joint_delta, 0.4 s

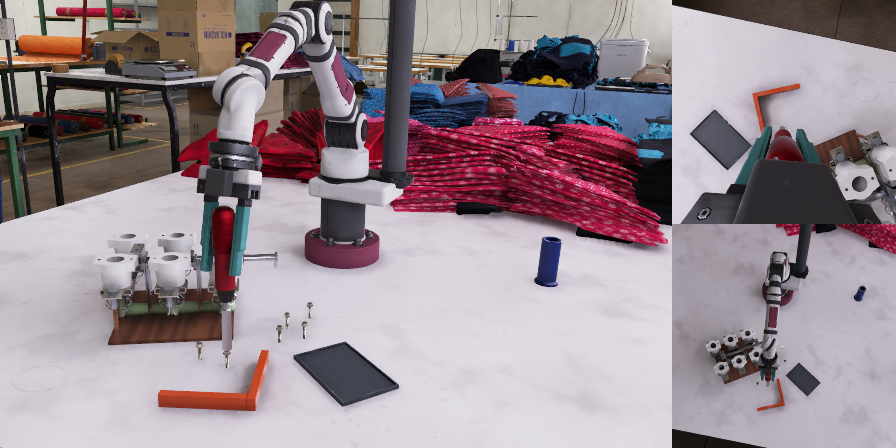R joints -6 39 77 -15 56 -15, 538 55 170, 26 3 -96, 10 -99 0, 35. Camera 1215 547 495, -87 -40 -30, -43 90 3

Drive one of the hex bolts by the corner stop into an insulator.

R501503499501498500490
